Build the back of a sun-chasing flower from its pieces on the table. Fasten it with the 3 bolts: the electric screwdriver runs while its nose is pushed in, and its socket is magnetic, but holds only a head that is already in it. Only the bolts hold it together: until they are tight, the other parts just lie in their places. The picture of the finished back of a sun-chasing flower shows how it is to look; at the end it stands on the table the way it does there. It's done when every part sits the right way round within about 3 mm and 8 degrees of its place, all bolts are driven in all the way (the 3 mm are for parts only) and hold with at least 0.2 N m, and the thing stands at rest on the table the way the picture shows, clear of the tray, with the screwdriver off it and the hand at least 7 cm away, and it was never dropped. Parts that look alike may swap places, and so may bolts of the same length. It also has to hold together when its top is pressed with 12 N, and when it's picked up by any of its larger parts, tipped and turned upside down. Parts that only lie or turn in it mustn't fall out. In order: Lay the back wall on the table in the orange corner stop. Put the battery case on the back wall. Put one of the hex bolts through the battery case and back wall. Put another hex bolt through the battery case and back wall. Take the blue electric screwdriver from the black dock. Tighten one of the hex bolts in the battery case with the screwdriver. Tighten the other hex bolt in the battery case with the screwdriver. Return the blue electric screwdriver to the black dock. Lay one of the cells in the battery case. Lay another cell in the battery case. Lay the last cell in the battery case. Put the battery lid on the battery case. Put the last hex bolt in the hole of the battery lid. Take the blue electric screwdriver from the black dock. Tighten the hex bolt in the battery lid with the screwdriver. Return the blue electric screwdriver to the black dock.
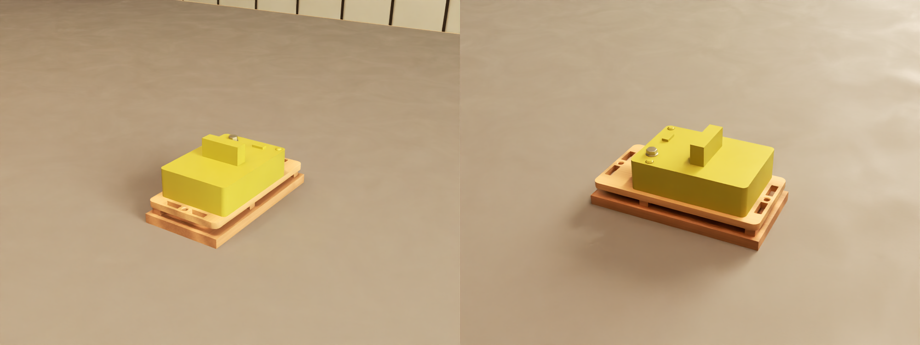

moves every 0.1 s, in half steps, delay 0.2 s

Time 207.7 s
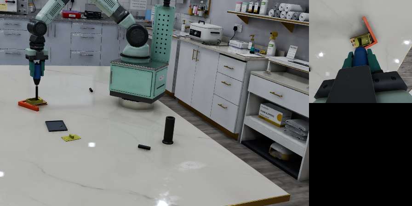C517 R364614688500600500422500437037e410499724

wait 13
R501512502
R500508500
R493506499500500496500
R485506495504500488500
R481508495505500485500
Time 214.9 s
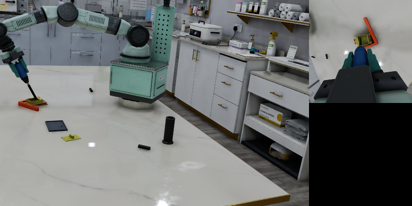C517 R349613683543589514432542440037e394539710

R571470473498486505500
R583468466498484505500
R591466463498482505500
R593468464498482505500
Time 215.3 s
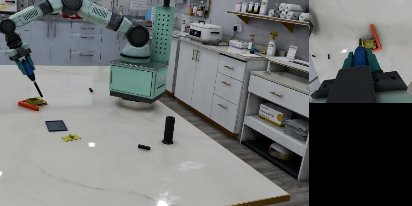C517 R360608678539590516435540435037e398522712

R593470464498484505500
R597472463495482504500
R593474462495482504500
R590478461496482506500
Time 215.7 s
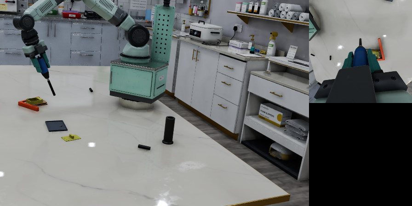C517 R382601670532593519443535426037e411502710

R593478458498482505500e542460487
R592480460497484503500
R595478457495484504500
R591478459495482504500
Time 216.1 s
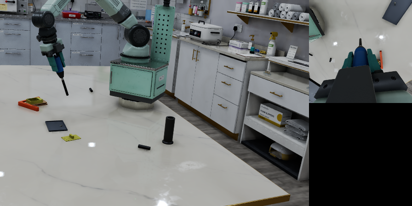C517 R402596662525594521453531418037e421493707

R589476458495482504500
R587476460495482504500
R594476460495482504500
R593476462495482504500
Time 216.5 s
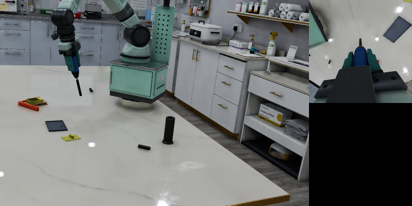C517 R419593654520596520461527412037e428488705

R594476462495482504500
R597478458493482505500
R597480458493482503500
R592478460494482502500
